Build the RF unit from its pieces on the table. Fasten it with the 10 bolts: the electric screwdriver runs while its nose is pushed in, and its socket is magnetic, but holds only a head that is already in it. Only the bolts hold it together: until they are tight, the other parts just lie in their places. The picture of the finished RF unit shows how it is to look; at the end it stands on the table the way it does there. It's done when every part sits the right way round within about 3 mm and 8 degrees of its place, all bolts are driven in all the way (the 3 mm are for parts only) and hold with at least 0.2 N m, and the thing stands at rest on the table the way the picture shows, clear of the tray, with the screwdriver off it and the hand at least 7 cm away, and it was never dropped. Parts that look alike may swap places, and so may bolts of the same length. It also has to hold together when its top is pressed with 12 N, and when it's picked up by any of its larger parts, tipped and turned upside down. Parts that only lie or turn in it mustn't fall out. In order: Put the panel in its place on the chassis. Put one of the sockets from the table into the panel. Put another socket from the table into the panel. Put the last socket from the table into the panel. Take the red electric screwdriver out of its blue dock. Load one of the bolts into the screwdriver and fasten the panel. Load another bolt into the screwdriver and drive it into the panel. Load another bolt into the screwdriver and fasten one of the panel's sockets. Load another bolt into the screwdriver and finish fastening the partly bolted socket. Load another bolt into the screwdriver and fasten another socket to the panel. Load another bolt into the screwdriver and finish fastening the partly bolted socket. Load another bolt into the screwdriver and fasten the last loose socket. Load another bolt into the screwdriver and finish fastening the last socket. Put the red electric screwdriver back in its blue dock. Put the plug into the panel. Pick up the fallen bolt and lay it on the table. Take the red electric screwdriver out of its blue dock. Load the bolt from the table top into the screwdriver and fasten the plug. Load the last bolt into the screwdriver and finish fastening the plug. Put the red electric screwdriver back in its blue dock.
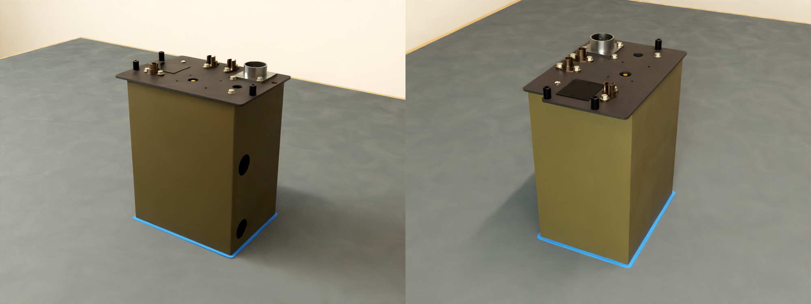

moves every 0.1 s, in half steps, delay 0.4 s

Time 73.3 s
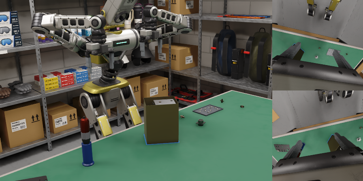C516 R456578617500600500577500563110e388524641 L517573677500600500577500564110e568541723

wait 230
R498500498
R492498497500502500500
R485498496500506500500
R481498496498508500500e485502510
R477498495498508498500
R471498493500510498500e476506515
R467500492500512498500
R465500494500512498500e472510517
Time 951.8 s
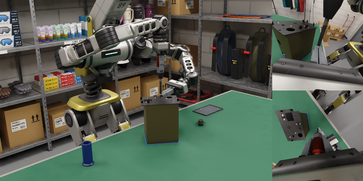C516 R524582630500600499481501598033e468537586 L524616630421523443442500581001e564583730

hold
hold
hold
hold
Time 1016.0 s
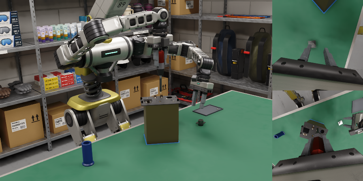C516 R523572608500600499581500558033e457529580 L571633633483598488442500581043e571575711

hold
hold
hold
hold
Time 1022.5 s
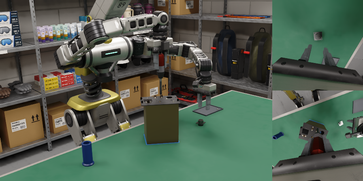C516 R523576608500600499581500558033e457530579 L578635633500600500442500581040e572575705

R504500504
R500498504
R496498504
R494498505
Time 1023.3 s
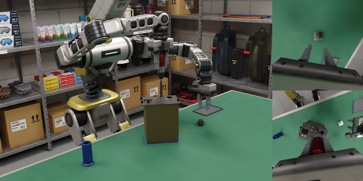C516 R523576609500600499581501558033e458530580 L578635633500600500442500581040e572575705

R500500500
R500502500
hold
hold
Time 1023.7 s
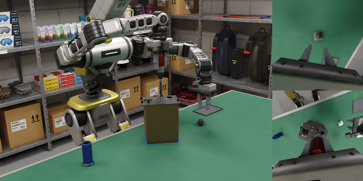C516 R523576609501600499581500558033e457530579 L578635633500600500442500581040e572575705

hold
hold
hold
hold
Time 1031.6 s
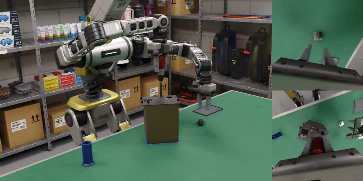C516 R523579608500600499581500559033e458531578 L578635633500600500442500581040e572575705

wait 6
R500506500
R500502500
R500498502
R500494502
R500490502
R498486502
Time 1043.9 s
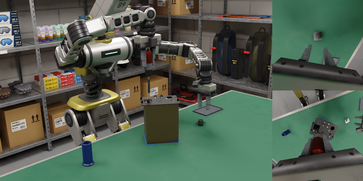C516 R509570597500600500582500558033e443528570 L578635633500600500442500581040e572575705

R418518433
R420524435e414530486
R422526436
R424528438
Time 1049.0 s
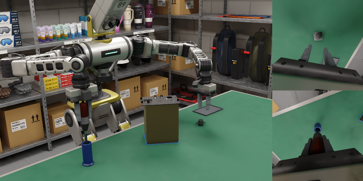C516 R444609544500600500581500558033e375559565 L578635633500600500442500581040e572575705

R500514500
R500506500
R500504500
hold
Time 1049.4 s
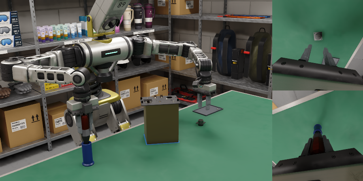C516 R444621545500600500581500558033e375562565 L578635633500600500442500581040e572575705

hold
hold
hold
hold
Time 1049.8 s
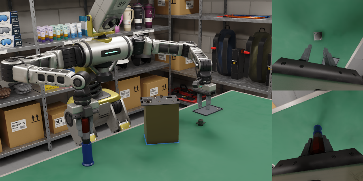C516 R444624545500600500581500558033e375562565 L578635633500600500442500581040e572574705

hold
hold
R502502498498500500515
hold
R500502500
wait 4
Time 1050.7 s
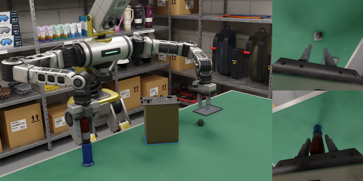C516 R444624544500600500581500558048e375562564 L578635633500600500442500581040e572574705

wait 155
L500500500500500500493
R500492502 L496504496500496500500
R500482504 L493510493500488500500
R500468504 L489518489500480500500
R502456502 L486522485500474500500
R502442502 L486526483500472500500
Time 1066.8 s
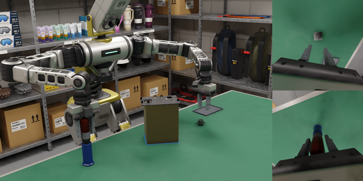C516 R444624544500600500581500558048e375562564 L578635633500600500442500581039e572574705

R502430504 L486528483500472500500
R501426512500498500500 L488526487500478500500
R499428522500496500500 L491522491500486500500
R496436539500494500500 L496514496
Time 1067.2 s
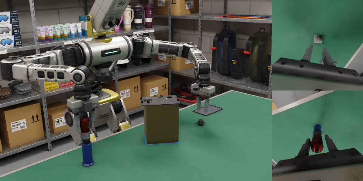C516 R444617545500600500581500558048e375561565 L576638631500600500431500573033e571576703

R498444553500494500500 L498508500500498500500
R498456557502492500500
R498468555502492502500e498484504
R499480542500494502500
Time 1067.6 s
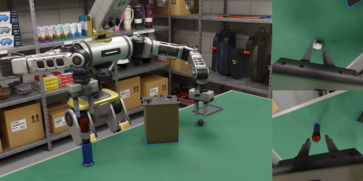C516 R445602548500600499581500559048e375558565 L573644628500600500420500561033e571579700

R499486528500496500500
R500494514
hold
R500500502
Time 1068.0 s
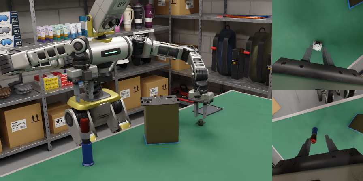C516 R444592559500600500577500563048e374555566 L573645628500600500420500560033e571580699

hold
R500500500
hold
hold
hold
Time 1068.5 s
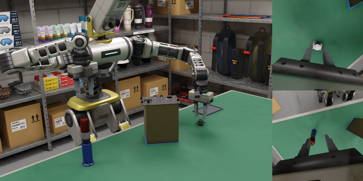C516 R444590563500600500576500565048e374554566 L573645628500600500420500560033e571580700

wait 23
L500504500
L500508498
L500516498
L500520500
L500522502
L502522502
L502516500
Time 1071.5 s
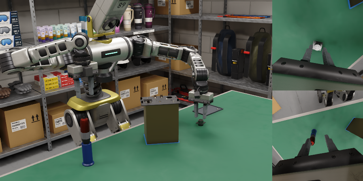C516 R444590563500600500576500565048e374554566 L573645628500600500420500560033e571580699

L500510500
hold
hold
L500500500500500500467
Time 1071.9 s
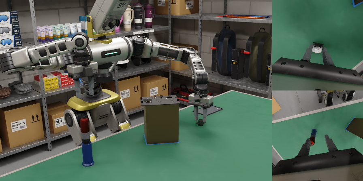C516 R444590563500600500576500565048e374554566 L573650628500600500420500560033e570582699

hold
hold
hold
hold
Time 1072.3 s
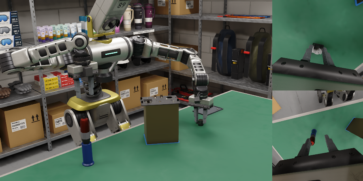C516 R444590563500600500576500565048e374554566 L573651628500600500420500560033e570583699

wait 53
R500500500500500500497
R507500505504504498500 L500494500
R513500511509508493497 L500488500
R524502517514514484500 L496476500500498502500
R533502526522520479500 L492464499498496504500
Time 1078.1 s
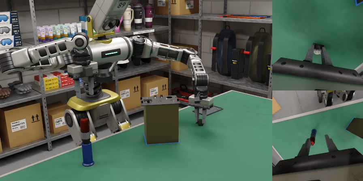C516 R444590563500600500576500565048e374554566 L573651628500600500420500560024e570583699

R545504539531526474500 L481450496495494507500
R556504548539530469495 L473438493491492511500
R560502551545532467500 L463426490486488518500e504474522
R560500551548534466497 L454418487483486524500
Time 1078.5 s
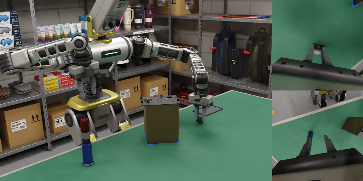C516 R448590566508599507581489558042e374555566 L573648628499600500419499559024e571582699

R560498551551532470500 L446414484481484530500
R560498551553530472500 L437414479480482535500
R562496553557528473500 L429416478478480539500
R563494555560526475500 L423418481479478543500
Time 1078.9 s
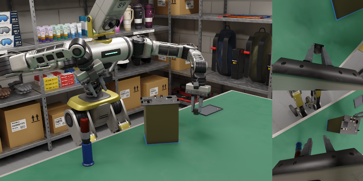C516 R458591575530591528585461536037e372558567 L567636627491599493416497554024e571578703

R560494553562522477500 L419420481477478547500
R558494552564518477500 L419422481478478551500
R556494548562514479500e526516483 L415426480478478555500
R551496544558512481500 L411430478479480559500
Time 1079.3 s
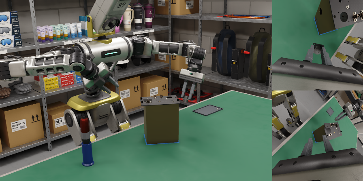C516 R473590587558562552577436491034e369561568 L552615622467590473412480543024e572575708

R546496537549508484500 L407438478481482561500
R540496532539504488500 L405448481483484562500
R531494527527502493500 L411462480483486562500
R521496522518502496500 L417478481483488560500
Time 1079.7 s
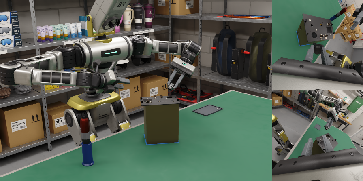C516 R485589598572525564563439452034e373565566 L534598618443567452418453533024e571575714

R512498515 L430490484486492552500
R507500507 L442494486489496544500
R504500504 L459498491491498531500
L473502495494498521500
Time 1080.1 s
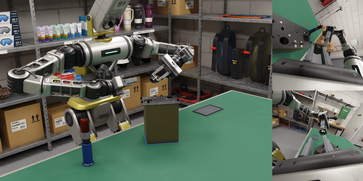C516 R493588604575502566557449436034e380572562 L514588614427529439443425533024e569580717

L486502500
hold
L500502500500500500500
hold
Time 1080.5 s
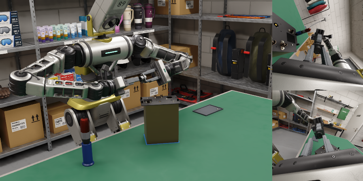C516 R494588606576501565557450434034e382574562 L504587611424504435464415537024e565592716

hold
hold
hold
hold
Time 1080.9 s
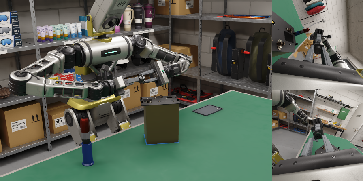C516 R495588606576501565557450435034e383574561 L502588611424500435467414538024e564595716

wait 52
R502500502
R507500505
R511500509
R515498510
R517498512
R517500512498502502500
R513502511
R509500511500500500500
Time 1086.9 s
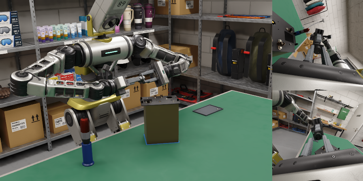C516 R495588607576501565557450435034e384574561 L502588611424500435467414538024e564595716

R507500507
R507500505
R506500503
R504500502
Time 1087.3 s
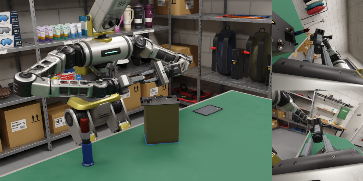C516 R499588609576502565557450435034e388575560 L502588611424500435467414538024e564595716

hold
R502500502500500500466
hold
hold
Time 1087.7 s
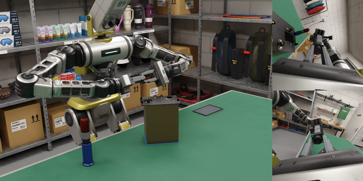C516 R501588611576501565557450434034e389576559 L502588611424500435467414538024e564595716

hold
hold
hold
hold
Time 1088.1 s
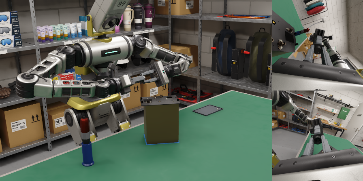C516 R501588611576501565557450434025e390576559 L502588611424500435467414538024e564595716

hold
hold
hold
hold
hold
L498500498500500500514
L498500498500500500513
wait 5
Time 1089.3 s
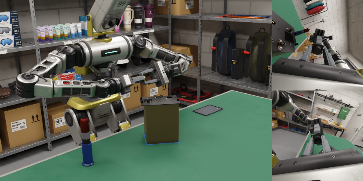C516 R501588611576501565557450435025e390576559 L502588611424500435467414538037e564595716

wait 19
L502500504
L507498507
L514498513
R498500498 L522500520500502496500
R498500496498500500500 L533502526497502488500
R497502494496500502500 L540500532491502477500
R501504494491500507500 L542502535486504463500
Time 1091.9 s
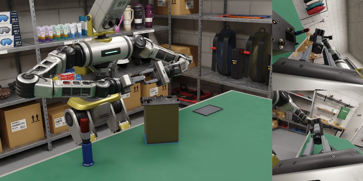C516 R501588611576501565557450435025e390576559 L503588612424500435467414538037e564594717

R507506493483498512500 L545506539482508450500
R515510494476496519500 L545508541479514436500
R528512495467496526500 L545508543475520426500
R538512498461494531500 L547508543475524420500
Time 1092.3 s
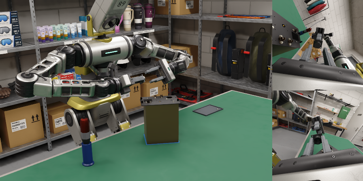C516 R501588610576504565558450436025e389575559 L510588618424507435457420542037e564590723

R544516499456492535500 L549508541475530420500
R544520499452492538500 L547506541477538422500
R543520493452492538500 L547506543481544424500
R541518491454490537500 L549506543484548427500
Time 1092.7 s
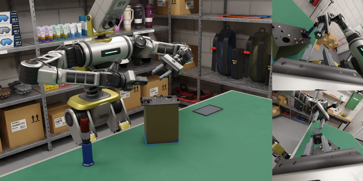C516 R504590609573524564566448446025e396562556 L519589626426530440434451557037e564581731

R542516493454488537500 L549504543486552431500
R542514493454486539500 L549500543491558435500
R542512493456486539500 L549498543495562436500
R539510491458486539500 L551498540499566440500
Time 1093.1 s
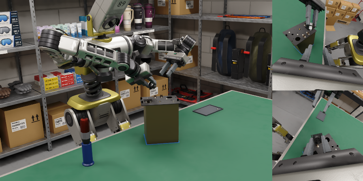C516 R513594608557562554582453468025e417534560 L529590635438561450439503579037e565575732

R537510492460486541500 L553502542504570443500e511492475
R534510494464486538500 L551504544506572449500
R530512497469486532500 L547502543511572454500e508482485
R524512495477488525500e561536541 L543500537514566460500e505472491
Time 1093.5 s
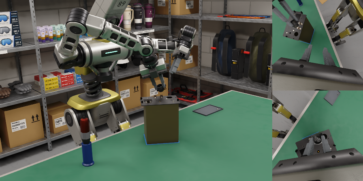C516 R523598606526592529597475492025e441518576 L542590645461587469493531595037e566573729

R515510494484492518500 L538498530514554466500e502470500
R507510495489496511500e527522509 L527498523511542475500e500472504
R502512500 L516502518508530485500
R500508500e501516494 L511500511505518491500e498490504
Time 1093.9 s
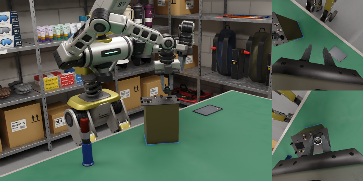C516 R530600605501600508600499504025e462520592 L551591653481597487546520587037e568571724

L505498506504508496500
L500500502
hold
hold
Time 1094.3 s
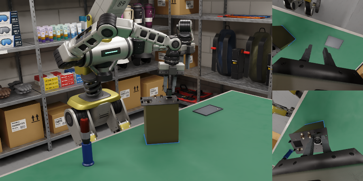C516 R532602604491600499599509507025e469525595 L558591659499600499575501566037e569566725

hold
hold
hold
hold
hold
